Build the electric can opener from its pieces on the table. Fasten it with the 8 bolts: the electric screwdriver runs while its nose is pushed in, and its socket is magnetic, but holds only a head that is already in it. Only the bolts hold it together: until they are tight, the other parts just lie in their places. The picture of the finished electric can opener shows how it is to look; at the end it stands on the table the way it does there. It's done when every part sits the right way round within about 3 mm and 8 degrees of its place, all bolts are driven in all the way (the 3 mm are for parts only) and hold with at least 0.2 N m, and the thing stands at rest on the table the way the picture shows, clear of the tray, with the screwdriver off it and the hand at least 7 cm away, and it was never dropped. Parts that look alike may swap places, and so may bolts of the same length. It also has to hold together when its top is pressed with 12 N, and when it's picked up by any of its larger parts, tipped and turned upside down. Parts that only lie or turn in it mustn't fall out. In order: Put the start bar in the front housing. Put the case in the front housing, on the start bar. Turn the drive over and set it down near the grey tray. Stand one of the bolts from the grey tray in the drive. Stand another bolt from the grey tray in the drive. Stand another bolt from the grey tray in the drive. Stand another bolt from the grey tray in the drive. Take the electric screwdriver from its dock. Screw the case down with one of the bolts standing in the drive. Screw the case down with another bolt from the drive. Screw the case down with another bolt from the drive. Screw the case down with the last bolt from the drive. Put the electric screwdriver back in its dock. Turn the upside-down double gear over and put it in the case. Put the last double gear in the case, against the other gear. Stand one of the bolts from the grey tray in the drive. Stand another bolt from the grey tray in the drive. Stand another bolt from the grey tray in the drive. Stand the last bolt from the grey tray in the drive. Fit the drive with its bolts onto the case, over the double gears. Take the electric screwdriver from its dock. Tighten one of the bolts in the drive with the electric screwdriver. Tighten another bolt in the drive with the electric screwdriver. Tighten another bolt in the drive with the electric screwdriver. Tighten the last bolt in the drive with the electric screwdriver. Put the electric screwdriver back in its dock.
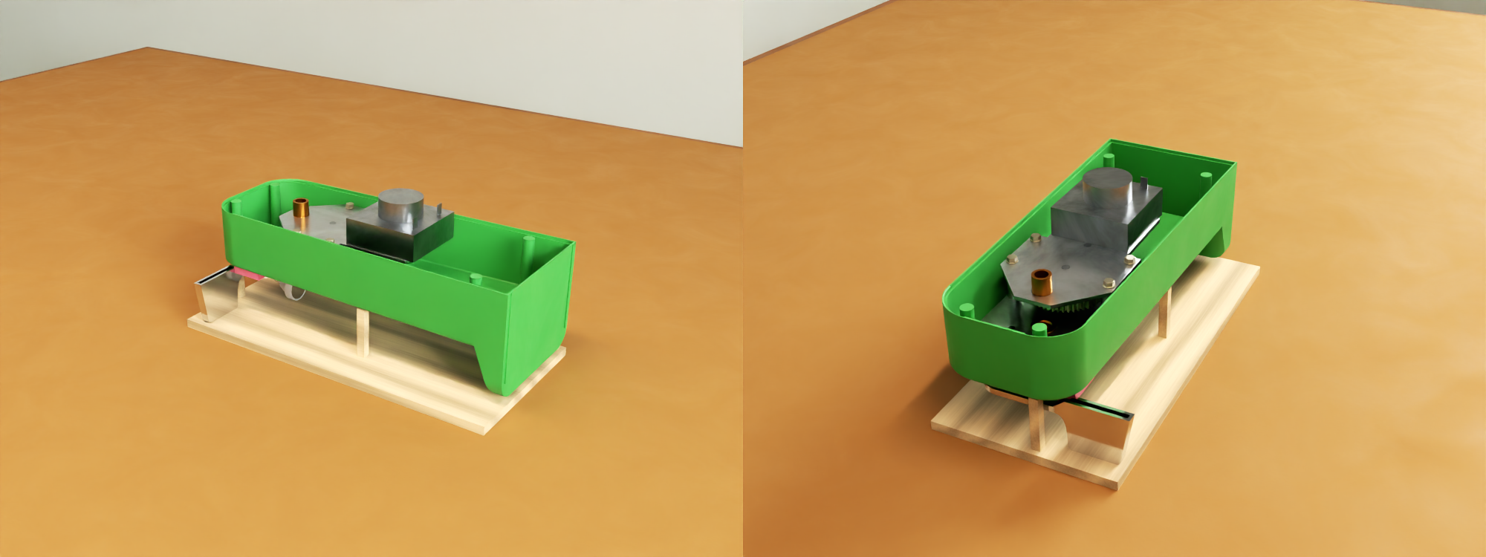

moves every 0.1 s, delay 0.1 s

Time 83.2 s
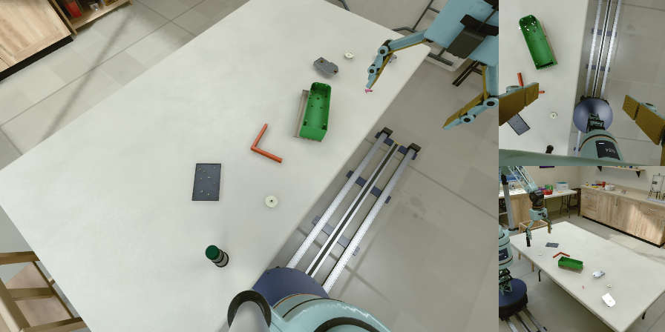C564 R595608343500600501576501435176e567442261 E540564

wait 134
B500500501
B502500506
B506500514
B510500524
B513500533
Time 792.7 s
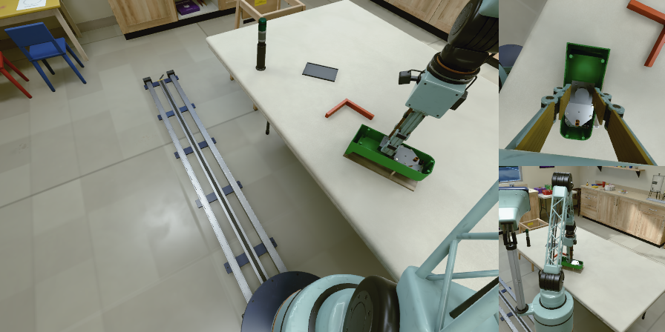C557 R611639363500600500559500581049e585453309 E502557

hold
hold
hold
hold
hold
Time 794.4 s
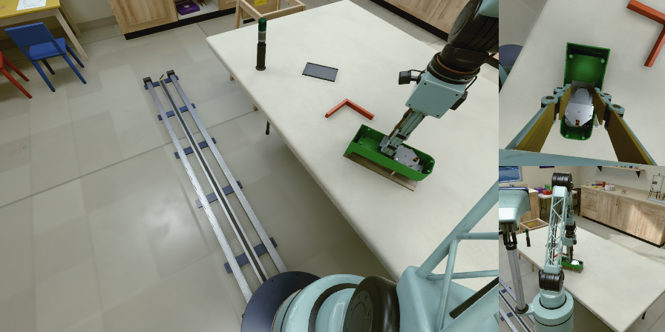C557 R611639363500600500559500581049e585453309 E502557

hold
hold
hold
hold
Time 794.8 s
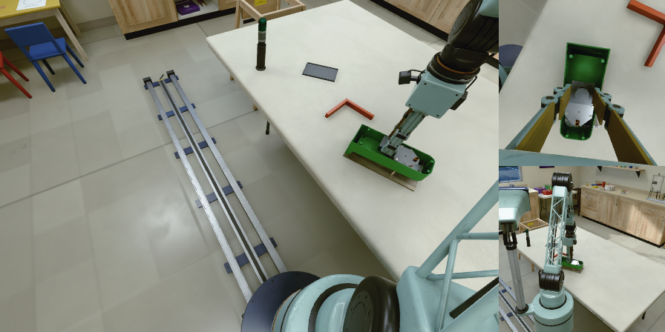C557 R611639363500600500559500581049e585453309 E502557

hold
hold
hold
hold
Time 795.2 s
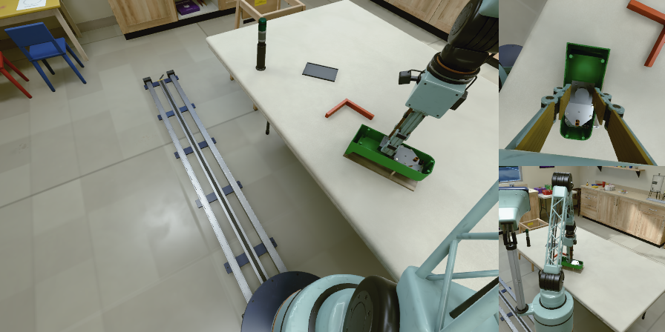C557 R611639363500600500559500581049e585453309 E502557

hold
hold
hold
hold
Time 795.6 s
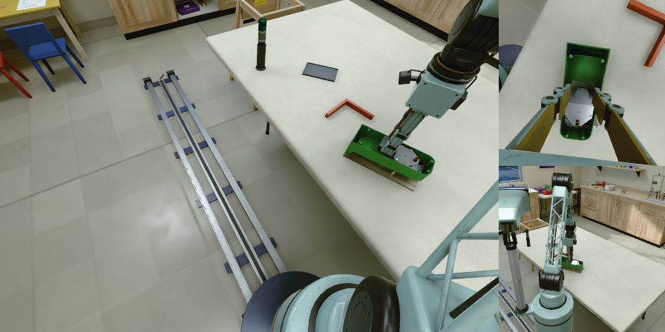C557 R611639363500600500559500581049e585453309 E502557

hold
hold
hold
hold
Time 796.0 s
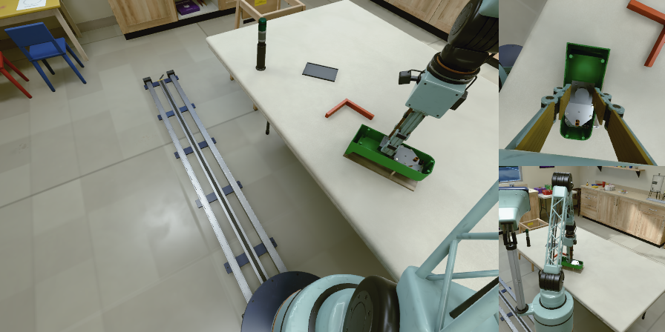C557 R611639363500600500559500581049e585453309 E502557

hold
hold
hold
hold
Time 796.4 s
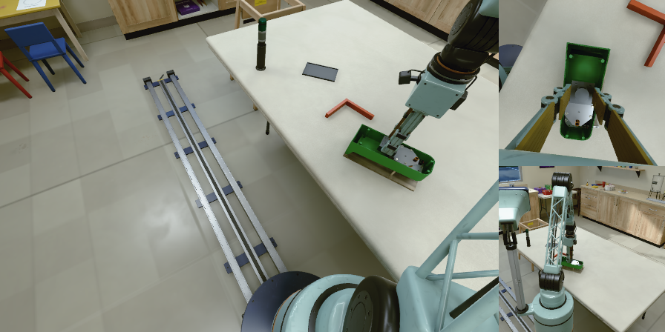C557 R611639363500600500559500581049e585453309 E502557

hold
hold
hold
hold
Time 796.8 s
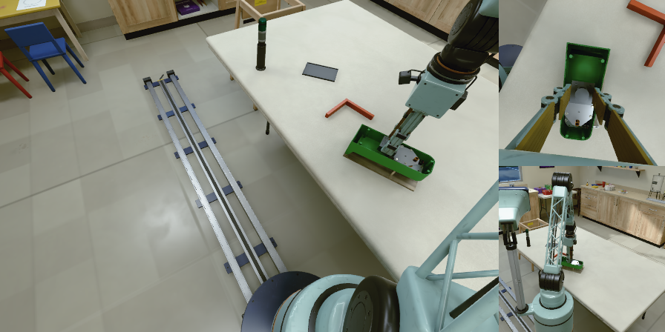C557 R611639363500600500559500581049e585453309 E502557

hold
hold
hold
hold
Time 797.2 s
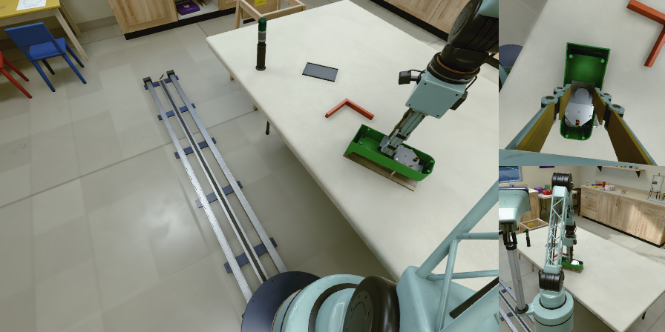C557 R611639363500600500559500581049e585453309 E502557

hold
hold
hold
hold
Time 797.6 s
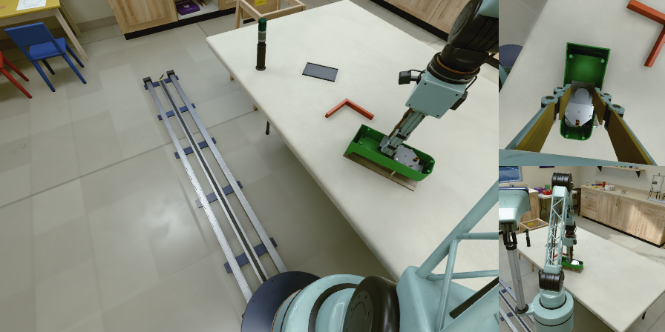C557 R611639363500600500559500581049e585453309 E502557

hold
hold
hold
hold
hold
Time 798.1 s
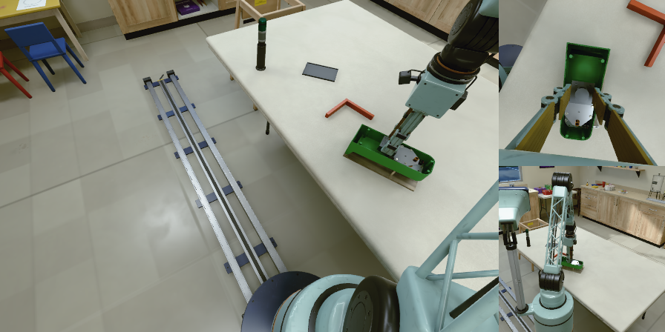C557 R611639363500600500559500581049e585453309 E502557

hold
hold
hold
hold
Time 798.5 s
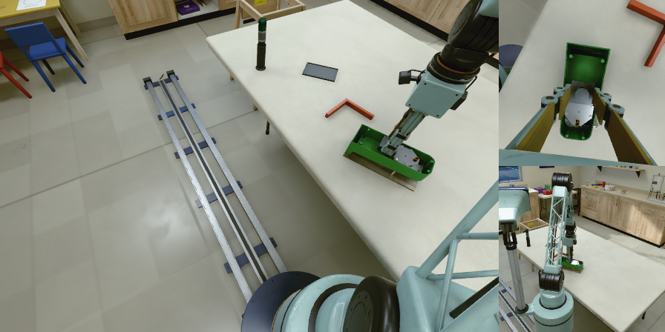C557 R611639363500600500559500581049e585453309 E502557

hold
hold
hold
hold
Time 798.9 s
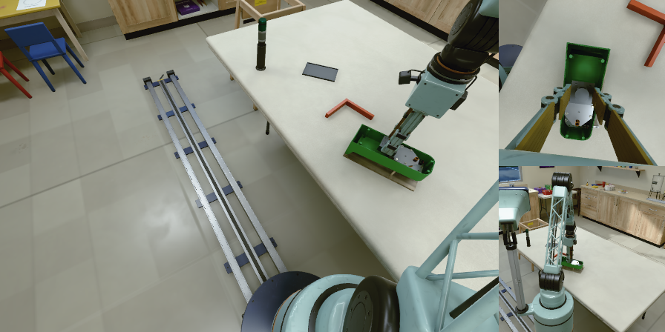C557 R611639363500600500559500581049e585453309 E502557

hold
hold
hold
hold
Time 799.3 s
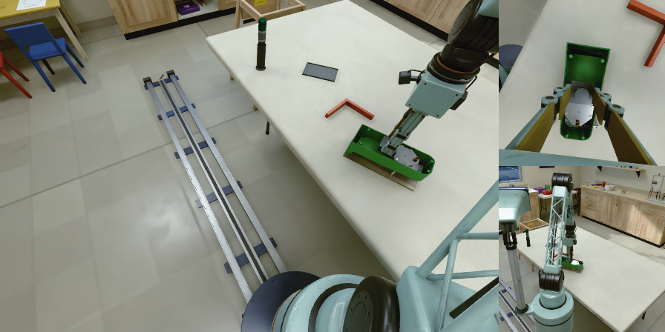C557 R611639363500600500559500581049e585453309 E502557

hold
hold
hold
hold
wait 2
